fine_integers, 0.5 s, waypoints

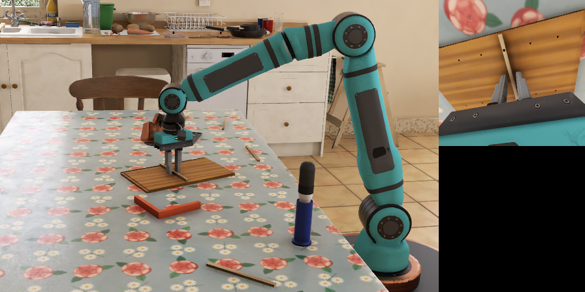R 554 -457 783, 0 1 -100, 99 -14 0, 19. Base. Camera 1615 878 1395, -65 -70 -30, -74 68 3
55442,-45750,78276,-23715,-20495,-42,1930,0,0,0

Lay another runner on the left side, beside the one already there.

55745,-45134,80715,-23693,-20476,-39,1929,-3,-2,-2
